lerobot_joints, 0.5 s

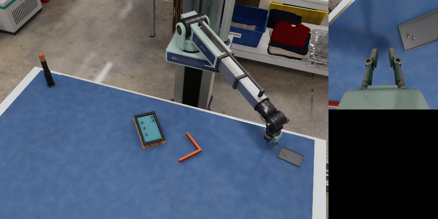R joints -47 85 132 132 13 -87 77, 494 556 48, -20 11 -97, 51 86 0, 28. Torso joints 605. Base. Camera 1594 343 1390, -63 -21 -75, -33 95 1
{"j1.pos": -47.4, "j2.pos": 84.8, "j3.pos": 132.5, "j4.pos": 132.5, "j5.pos": 12.9, "j6.pos": -87.3, "j7.pos": 77.1, "grip.pos": 29, "t1.pos": 605.0, "forward.pos": 0.0, "left.pos": 0.0, "turn_left.pos": 0.0}

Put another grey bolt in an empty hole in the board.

{"j1.pos": -54.3, "j2.pos": 85.4, "j3.pos": 161.1, "j4.pos": 161.1, "j5.pos": 4.9, "j6.pos": -86.0, "j7.pos": 75.0, "grip.pos": 29, "t1.pos": 605.0, "forward.pos": 0.0, "left.pos": 0.1, "turn_left.pos": 0.0}
